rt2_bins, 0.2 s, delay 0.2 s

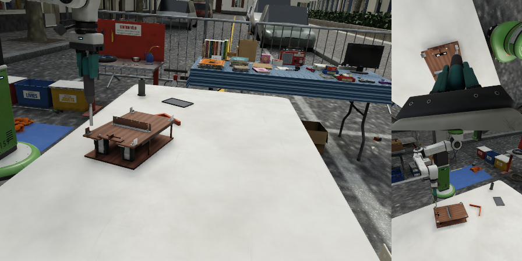R 602 -365 1041, 1 -3 -100, -95 30 -2, 32. Base. Camera 1051 -1332 1266, -9 93 -36, 99 13 7

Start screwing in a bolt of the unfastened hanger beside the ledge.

0 125 136 121 118 124 128 255 128 128 128
